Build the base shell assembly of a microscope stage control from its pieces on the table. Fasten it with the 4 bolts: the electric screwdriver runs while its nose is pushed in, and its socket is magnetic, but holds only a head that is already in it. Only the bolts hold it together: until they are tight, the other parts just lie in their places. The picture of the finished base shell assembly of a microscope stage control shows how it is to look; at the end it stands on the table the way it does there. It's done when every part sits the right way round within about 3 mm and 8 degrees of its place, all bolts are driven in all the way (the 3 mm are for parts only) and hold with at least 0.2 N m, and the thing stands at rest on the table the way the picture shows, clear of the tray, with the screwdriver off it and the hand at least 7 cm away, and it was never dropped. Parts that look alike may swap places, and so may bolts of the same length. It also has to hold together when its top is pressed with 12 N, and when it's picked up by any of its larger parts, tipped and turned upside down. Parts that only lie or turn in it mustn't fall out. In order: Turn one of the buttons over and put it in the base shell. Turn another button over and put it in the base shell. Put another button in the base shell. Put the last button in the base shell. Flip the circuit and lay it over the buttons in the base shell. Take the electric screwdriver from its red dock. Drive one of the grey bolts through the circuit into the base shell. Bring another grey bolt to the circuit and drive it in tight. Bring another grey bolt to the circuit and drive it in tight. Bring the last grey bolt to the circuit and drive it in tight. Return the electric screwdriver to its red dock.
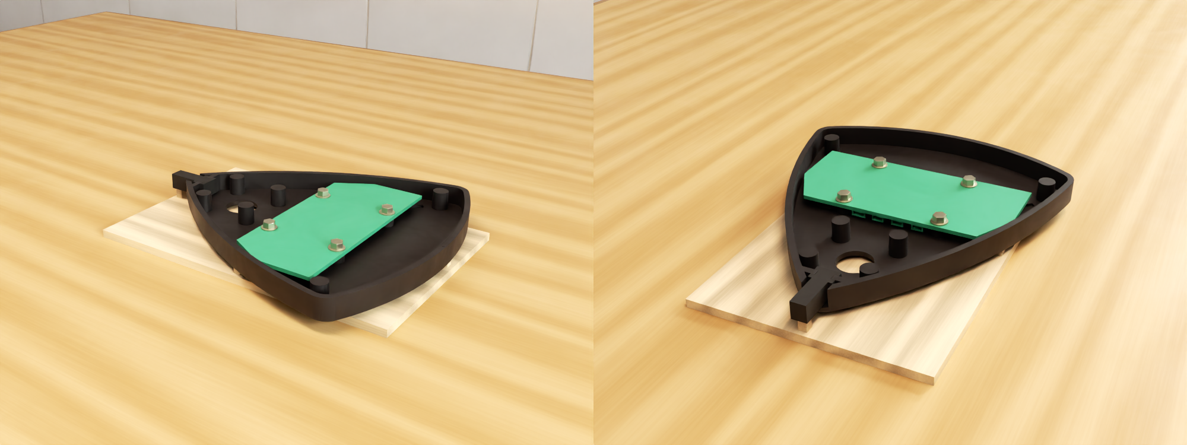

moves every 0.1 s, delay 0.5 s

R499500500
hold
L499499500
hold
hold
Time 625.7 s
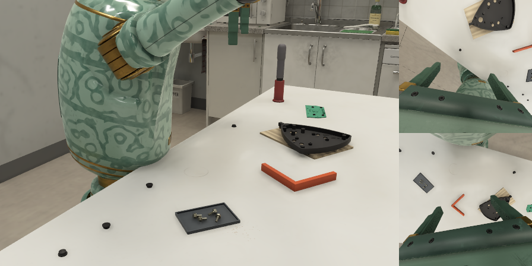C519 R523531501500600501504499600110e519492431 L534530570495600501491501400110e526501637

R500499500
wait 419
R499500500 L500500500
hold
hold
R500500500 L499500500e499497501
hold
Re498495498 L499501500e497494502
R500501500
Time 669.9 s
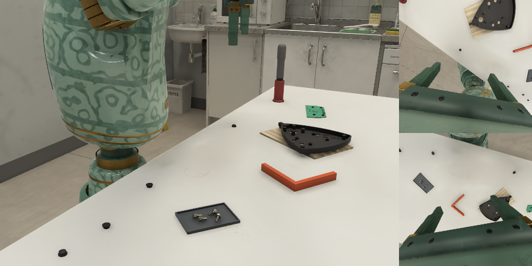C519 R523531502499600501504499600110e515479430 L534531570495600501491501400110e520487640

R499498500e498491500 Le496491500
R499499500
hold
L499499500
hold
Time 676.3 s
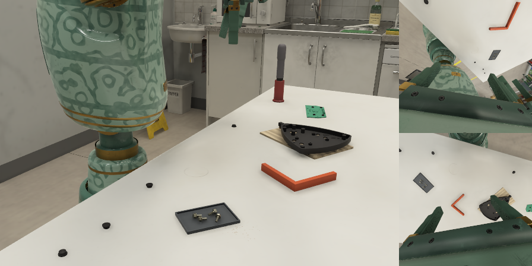C519 R523531502500600501504499600110e513474429 L519526546467580450536462415110e517491643

L525454484480471549500
L537458492481471553500
L548466501482471555500
L557477509481471558500
L562489517481471560500
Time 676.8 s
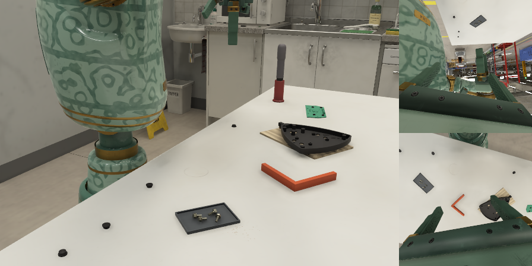C519 R523531502500600501504499600110e513474429 L517506530465531412589482458110e514499646

L565504523481472561500
L564518528480472561500
L558531531480472560500
L550542532481472559500
L540551532481472558500
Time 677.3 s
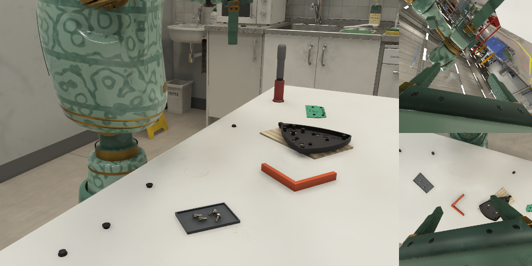C519 R522531502500600501504499600110e513474429 L543489530514484402572570499110e509507650

L528556529482472555500
L516558526484472552500
L505559524486472550500
L494557522489472546500e505511490
L485553520492473543500
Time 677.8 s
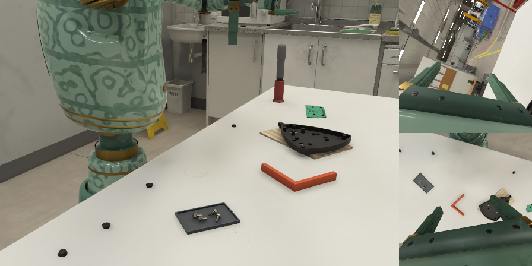C519 R523531502500600501504499600110e513474429 L574506546570505429470593478110e506513650

L477548518495475540500e506510489
L472542517498476536500e506511489
L470535515501478533500e506509489
L469529514503481529500e506507490
L469523513504483526500e505507491
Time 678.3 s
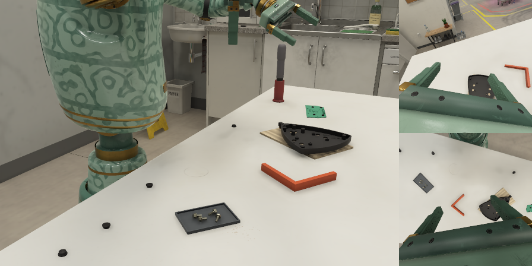C519 R523531502500600501504499600110e513474429 L577537559569560459434529431110e508519646

L471517512505485523500e505507491
L475512511506487519500e504505492
L477509510506489516500e503505492
L480507509506491514500e503505493
L483505507506493511500e503505494
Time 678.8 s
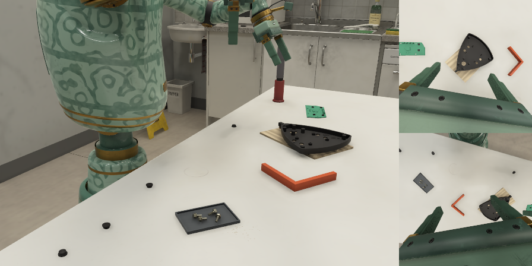C519 R522531502500600501504499600110e513474429 L561556567534592480461494408110e510524641

L487503506505495509500e503504494
L489502505504496507500e502503496
L491501504503496505500e501502497
L494501503503497504500
L496500502e501501497
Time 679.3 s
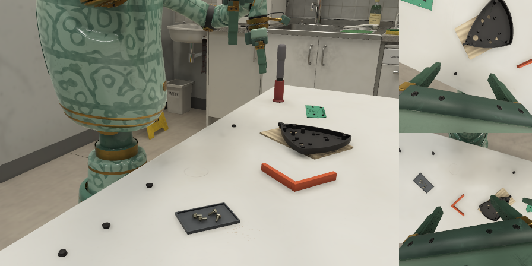C519 R522531502500600501504499600110e513474429 L549562572506600494484495401110e512527638

hold
L499500500500500501500
hold
hold
hold
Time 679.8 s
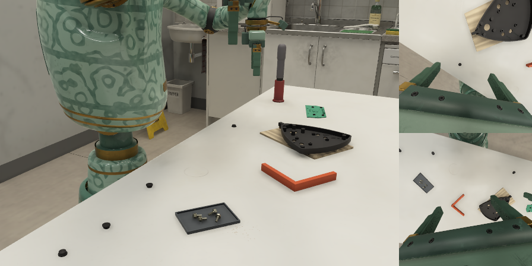C519 R523531502500600501504499600110e513474429 L544563575496600501491500400110e512528636

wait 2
R498500501501501501500
R496501504502502503500
R494503507503504505500e502502502
R491504510504506507500
R487504514505508509500e503505502
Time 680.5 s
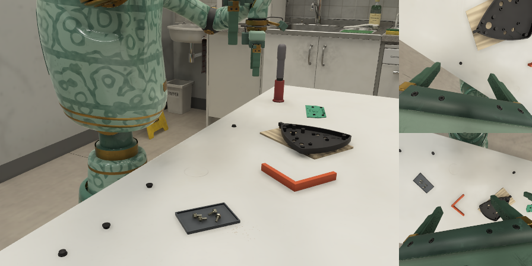C519 R523531502500600501504499600110e513474429 L544563575495600501491500400110e512528636

R485504517507511512500e503506503
R483503521508513515500e504508503
R481501525508515518500e505512503
R480497528508518521500e505513504
R479494532509522524500e504513504
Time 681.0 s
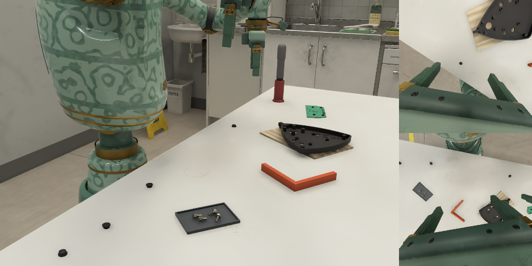C519 R518533506489599508514494599110e514476430 L544563575495600501491500400110e512528636

R479492535508524528500e505517504
R484487538507526531500e505517505
R488483541506529535500e505520505
R492480544507530539500e504525504
R498479545509530542500e503533502
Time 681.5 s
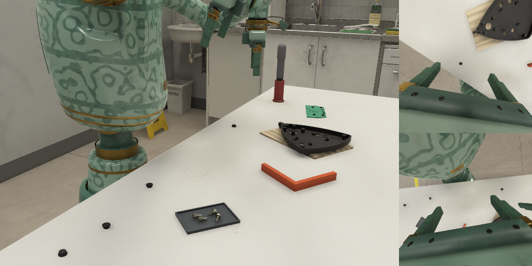C519 R507533520462587530548491588110e517482433 L544563575495600501491500400110e512528636

R507481544511531543500e500541501
R518487541510532544500e496547500
R529494536508534547500e492549500
R539507530504535550500
R547524523499536552500e484551501
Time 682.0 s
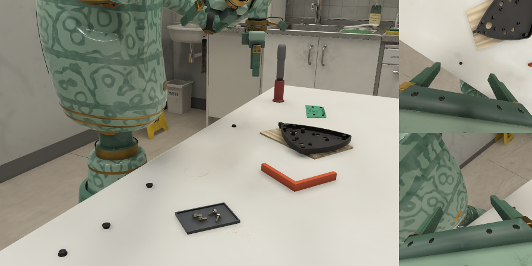C519 R500524543441546566580528553110e520493436 L544563575495600501491500400110e512528636

R548541516495535553500
R538554510492532550500
R521553508489528539500
R504544508486521525500e490524508
R493536507484515517500
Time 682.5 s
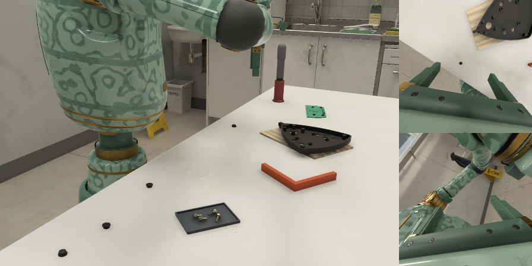C519 R514522561471500596554582517110e517513437 L544563575495600501491500400110e512528636

R490534507482513521500e500512515
R495530507482515531500
R496527506482517538500
R494524502482518539500
R488522498481519537500
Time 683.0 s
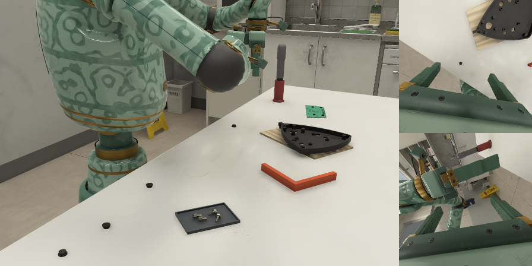C519 R526548568519518596484597485110e509535441 L544563575495600501491500400110e512528636

R482519494480518532500
R479515490479517527500
R478512487478516523500e512484525
R478508485478514519500e510486525
R479503483479512516500e508487524
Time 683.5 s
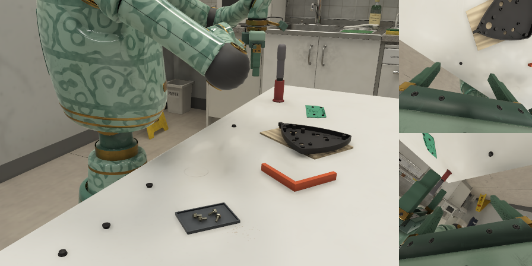C519 R523561570520558579427562473110e513535451 L544563575495600501491500400110e512528636

R481500483480511512500e507488522
R483497483481510508500e506488521
R485496484483508505500e505489519
R488494486485506504500e503490517
R491494487486505503500e502491516
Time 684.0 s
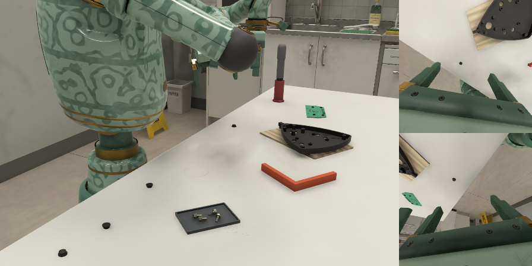C519 R511569563504590542401510486110e520527467 L544563575495600501491500400110e512528636

R493493489488504501500e502492514
R494494492491503500500e502494512
R496495494493502499500e501495509
R497496495494501499500
R497497496496501500500e501496505
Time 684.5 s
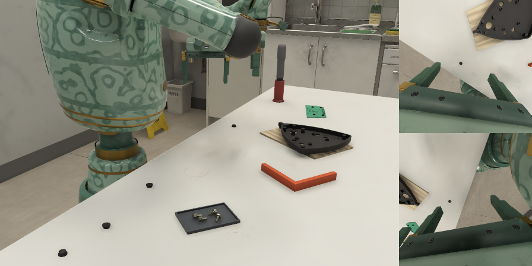C519 R504567555498599514400498500110e522522476 L544563575495600501491500400110e512528636

R498498498498501500500
hold
hold
hold
hold
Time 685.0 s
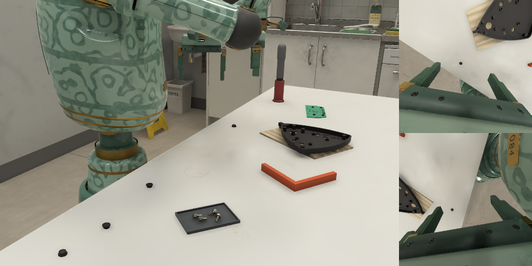C519 R502565551499600501400499504110e523519480 L544563575495600501491500400110e512528636

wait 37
B500501499
B501507493
B502516484
B504525475
B506534467
B507541459
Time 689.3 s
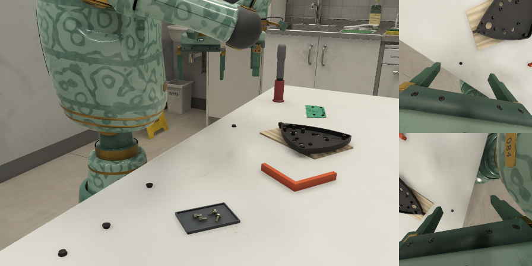C519 R502565551499600500400499505110e523519481 L544563575495600501491500400110e512528636

B509547452
B510552448
B510554446
B510555445
B510553447
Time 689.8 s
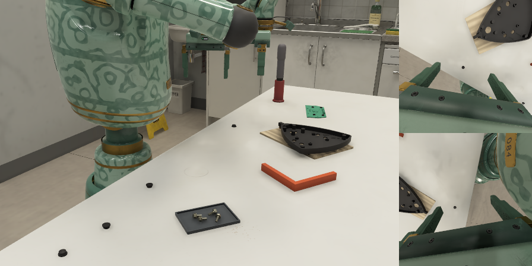C519 R507565559499600501401499515110e521519487 L551563578495600501480500402110e527528643

B510550450
B508545456
B506538463
B505530470
B504521479
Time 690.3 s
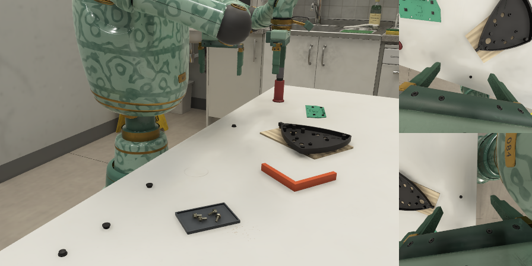C519 R520565573499600501406499535110e519519500 L567563583496600502461500408110e556528651

B502510490
hold
hold
hold
hold
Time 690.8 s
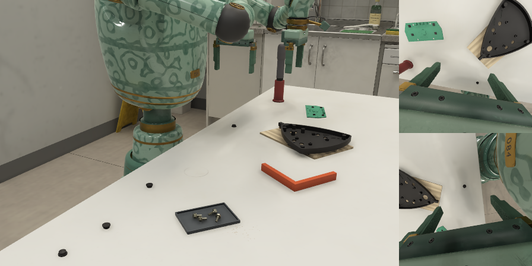C519 R530565581499600501411499546110e519519507 L578563584496600503450500413110e574528653

hold
hold
hold
hold
hold
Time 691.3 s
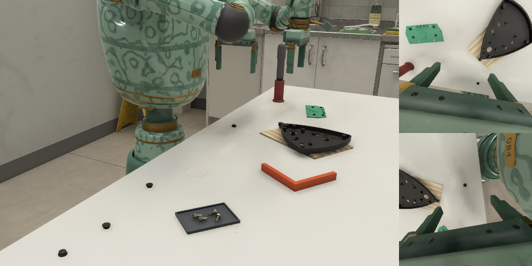C519 R531565581499600501412499547110e520519508 L579563584496600503449500414110e577528653

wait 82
R500500500500500500488
R500504500500502500500
R500512500500506500460
R500524500500511500460
R500537500500517500476e488527501
R500545500500521500500
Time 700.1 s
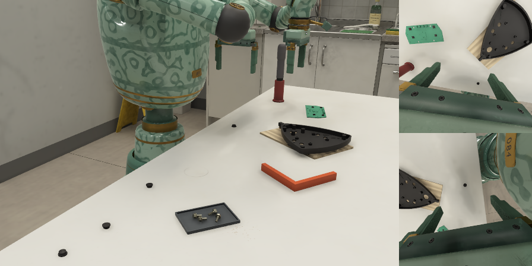C519 R531565581499600501412499547110e520519508 L579563584496600503449500414110e577528653

R499550500500523500500e481536503
R499549500500521499500
R499544500500517499500
R499537500500511499500
R499530499501505499500
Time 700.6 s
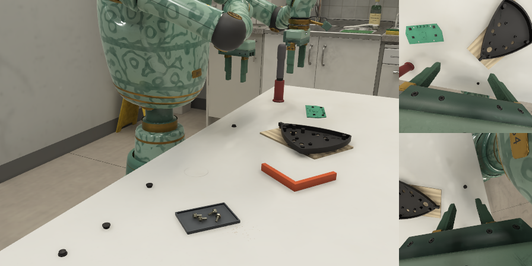C519 R532578581499600501423498564044e515530508 L579563584496600503449500414110e577528653

R499522499
R499515499
R499508500500500500500
hold
hold
